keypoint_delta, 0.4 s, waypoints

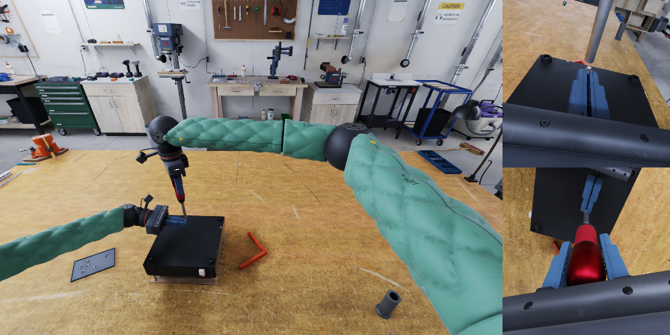R -247 462 587, 1 100 0, -49 0 87, 35. L -258 632 586, 99 17 0, 0 0 -100, 2. Camera 1575, 0 54 84, 100 0 0

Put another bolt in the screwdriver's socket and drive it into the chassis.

R500501500495501508505501490 L500498501500499504500499495
